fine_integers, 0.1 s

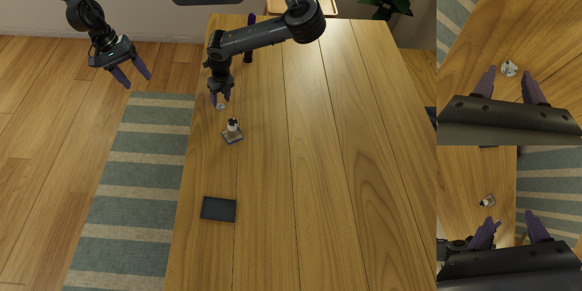R 439 -229 330, 10 41 -91, 5 -91 -40, 60. L 258 31 40, 0 -1 -100, -42 91 -1, 50. Base. Camera 1112 -28 918, -58 3 -81, 6 100 0
43937,-22943,32959,-27196,-341,-1556,5971,25828,3142,4036,6809,-30657,95,5005,0,0,0

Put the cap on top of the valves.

43931,-22944,32962,-27200,-338,-1543,5971,25837,3141,3236,6658,-30604,57,5005,0,-8,3
